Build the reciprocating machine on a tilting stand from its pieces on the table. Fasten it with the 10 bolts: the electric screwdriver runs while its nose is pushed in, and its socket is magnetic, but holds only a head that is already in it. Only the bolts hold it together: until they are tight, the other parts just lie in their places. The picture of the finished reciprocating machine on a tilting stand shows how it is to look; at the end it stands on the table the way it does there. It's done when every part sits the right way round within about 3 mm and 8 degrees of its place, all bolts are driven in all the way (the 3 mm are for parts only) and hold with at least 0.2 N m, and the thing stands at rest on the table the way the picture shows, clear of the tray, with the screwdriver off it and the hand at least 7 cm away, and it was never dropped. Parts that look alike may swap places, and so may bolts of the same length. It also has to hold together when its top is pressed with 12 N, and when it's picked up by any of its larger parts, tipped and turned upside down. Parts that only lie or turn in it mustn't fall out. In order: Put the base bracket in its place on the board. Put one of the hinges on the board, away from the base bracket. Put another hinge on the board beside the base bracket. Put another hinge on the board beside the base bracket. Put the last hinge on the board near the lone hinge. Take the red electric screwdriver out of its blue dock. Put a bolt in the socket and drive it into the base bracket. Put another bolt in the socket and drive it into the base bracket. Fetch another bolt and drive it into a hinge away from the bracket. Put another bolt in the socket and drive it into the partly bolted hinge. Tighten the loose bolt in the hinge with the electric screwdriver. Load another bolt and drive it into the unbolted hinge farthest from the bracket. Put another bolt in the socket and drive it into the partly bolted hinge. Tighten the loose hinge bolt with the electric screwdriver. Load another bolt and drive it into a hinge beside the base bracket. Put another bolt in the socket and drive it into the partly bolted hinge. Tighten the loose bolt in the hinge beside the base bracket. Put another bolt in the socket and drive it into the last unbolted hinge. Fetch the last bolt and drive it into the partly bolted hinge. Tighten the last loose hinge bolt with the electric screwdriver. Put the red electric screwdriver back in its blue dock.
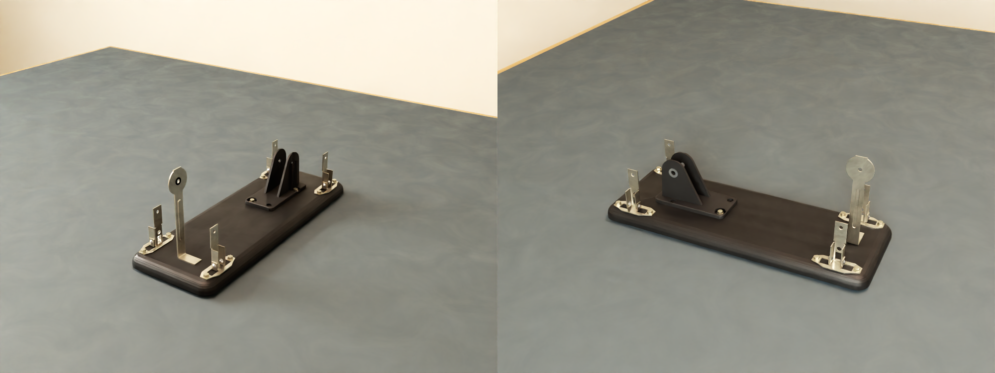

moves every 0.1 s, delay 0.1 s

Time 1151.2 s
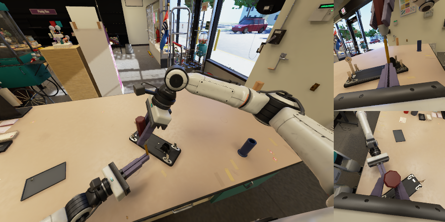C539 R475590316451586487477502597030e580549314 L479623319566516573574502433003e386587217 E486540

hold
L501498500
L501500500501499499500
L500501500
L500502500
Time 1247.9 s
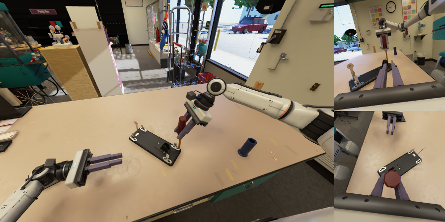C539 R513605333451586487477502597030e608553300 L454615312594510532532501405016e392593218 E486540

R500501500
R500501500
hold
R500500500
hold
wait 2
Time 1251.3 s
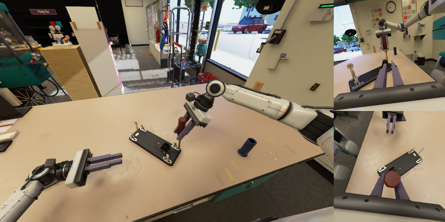C539 R513607334451586487477502597030e607554300 L454615312594510532532501405016e392593218 E486540

R499504499
hold
R500504499
hold
R501503500
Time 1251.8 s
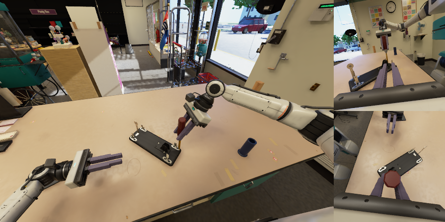C539 R513607334451586487477502597030e608554300 L454615312594510532532501405016e392593218 E486540

hold
hold
hold
R500503500
hold
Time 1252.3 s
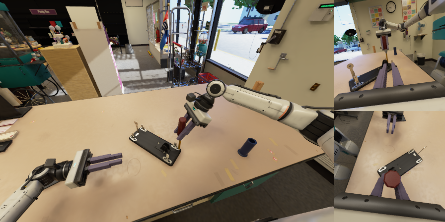C539 R513607334451586487477502597030e608554300 L454615312594510532532501405016e392593218 E486540

hold
R499504500
hold
hold
R500503500
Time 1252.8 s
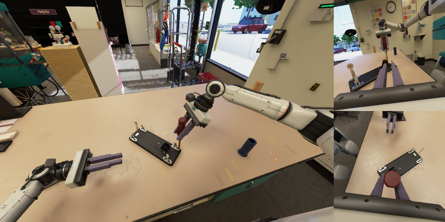C539 R513607334451586487477502597030e607554300 L454615312594510532532501405016e392593218 E486540

hold
hold
hold
hold
hold
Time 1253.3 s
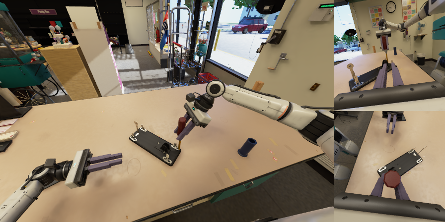C539 R513607334451586487477502597030e607554300 L454615312594510532532501405016e392593218 E486540

hold
hold
hold
hold
R500501500
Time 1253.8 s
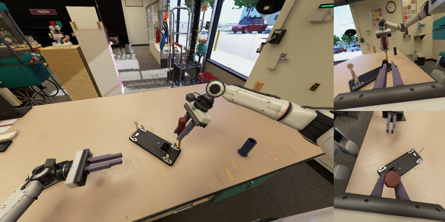C539 R513607334451586487477502597030e607554300 L454615312594510532532501405016e392593218 E486540

R500500500
R500499500
hold
R500499500
hold
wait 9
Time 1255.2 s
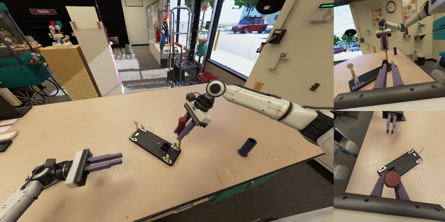C539 R513607333451586487477502597030e608554300 L454615312594510532532501405016e392593218 E486540

hold
hold
hold
hold
hold
hold
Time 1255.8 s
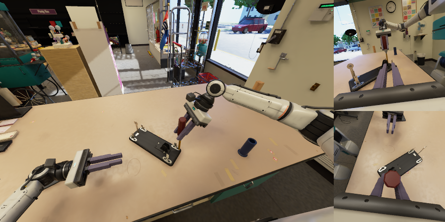C539 R513607333451586487477502597030e608554300 L454615312594510532532501405016e392593218 E486540

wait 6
R499501500
R499502500
R499504500
R499505499
R499505499
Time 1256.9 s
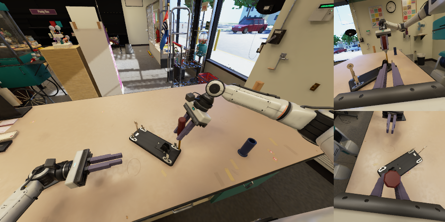C539 R513607334452586487477502597030e607554300 L454615312594510532532501405016e392593218 E486540

hold
hold
R500504499
hold
hold
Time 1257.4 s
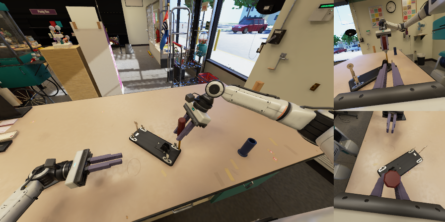C539 R513608334452587487477502597030e607554300 L454615312594510532532501405016e392593218 E486540

hold
R499505499
hold
hold
hold
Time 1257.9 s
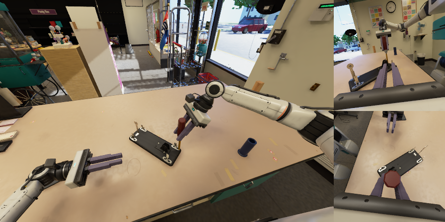C539 R513608334452587487477502597030e607554300 L454615312594510532532501405016e392593218 E486540

hold
hold
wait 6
R500504499
R500502499
R500500499
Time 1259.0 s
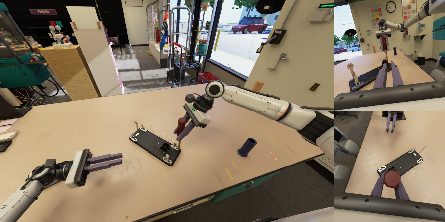C539 R513608334452587487477502597030e607554300 L454615312594510532532501405016e392593218 E486540

R500500500
R500501500
R500501500
hold
hold
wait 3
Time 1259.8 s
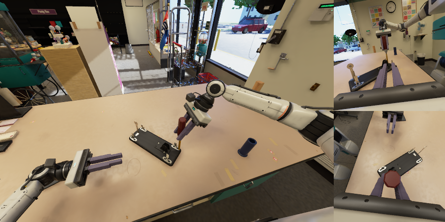C539 R513607333451586487477502597030e608554300 L454615312594510532532501405016e392593218 E486540

hold
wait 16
R500500499
R500498500500499500500
R499497500
R499496500499498500500
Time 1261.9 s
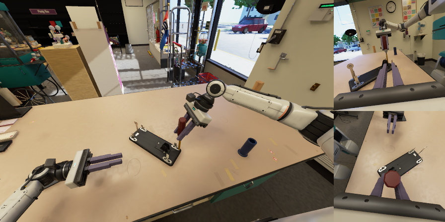C539 R513607333451586486476502597030e608554300 L454615312594510532532501405016e392593218 E486540

R500495500500497501500
R500495500500498501500
R500498500500501500500
R500499500500504500500
R500499501500506500500
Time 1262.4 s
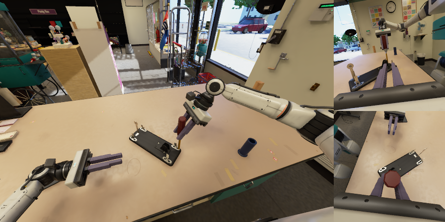C539 R513606333451586486475502597030e607554300 L454615312594510532532501405016e392593218 E486540

R500498501500503500500
R500498500500498500500
R500497500500497500500
R500495500
hold
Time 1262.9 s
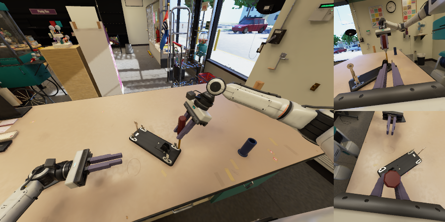C539 R513605334451586486476502597030e607554300 L454615312594510532532501405016e392593218 E486540

hold
R501499500
hold
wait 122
R500496500
R500486499
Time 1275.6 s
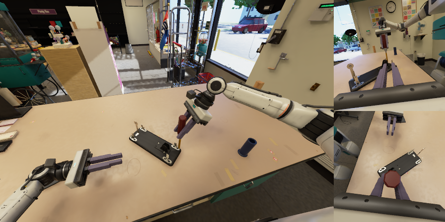C539 R513604334451586486476502597030e607553300 L454615312594510532532501405016e392593218 E486540

R498475500e498488504
R496470503
R491473506
R482487512
R476501515500501500500
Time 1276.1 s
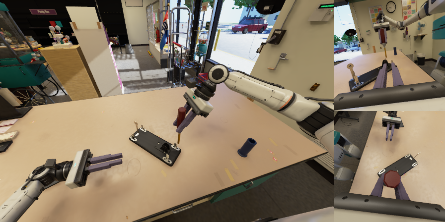C539 R512595334451586486476502597030e605549303 L454615312594510532532501405016e392593218 E486540

R484515510 L499500500
R495522504
R501521501
R501516500
R500511500
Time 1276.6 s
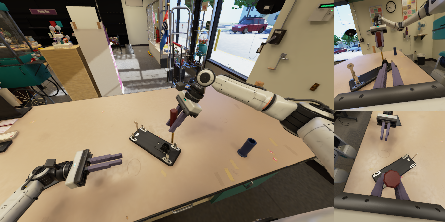C539 R504601339451586486477502597030e598553306 L454615312594510532532501405016e392593218 E486540

R500507500
hold
R500500499
hold
hold
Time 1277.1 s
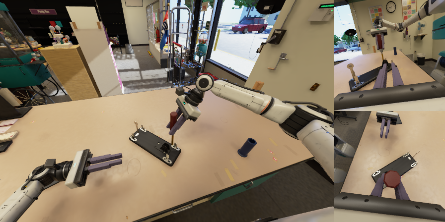C539 R504605339451586487477502597030e598554306 L454615312594510532532501405016e392593218 E486540

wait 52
R500500501
R501503501
R501505500
R500504500
R500502500
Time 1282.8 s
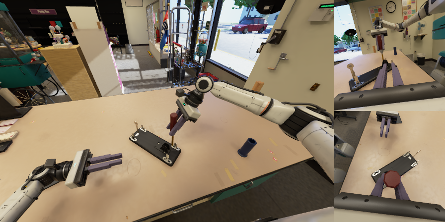C539 R505606339451586486477502597030e598555306 L454615312594510532532501405016e392593218 E486540

R500501500
R500501500
R500502500
R500503499
R500503499
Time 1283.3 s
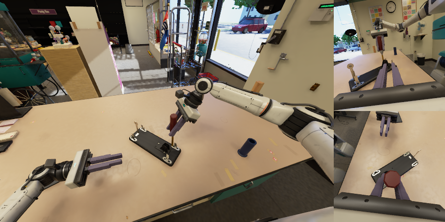C539 R504607339451586487477502597030e598556306 L454615312594510532532501405016e392593218 E486540

R500504500
R500505500
hold
hold
hold
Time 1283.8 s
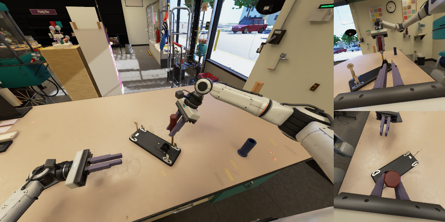C539 R504608339451586487477502597030e598556306 L454615312594510532532501405016e392593218 E486540

R500504500
hold
hold
hold
hold
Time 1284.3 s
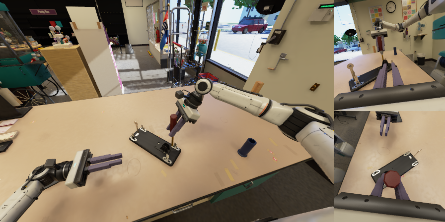C539 R504608339451586487477502597030e598556306 L454615312594510532532501405016e392593218 E486540

R500503500
R500502500
R499501500
R500500500
R500500500
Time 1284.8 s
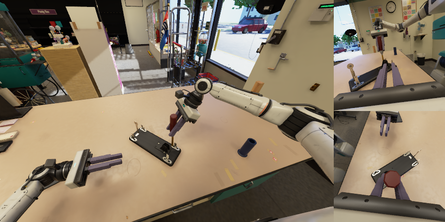C539 R504608339451586486477502597030e598556306 L454615312594510532532501405016e392593218 E486540

hold
hold
hold
hold
hold
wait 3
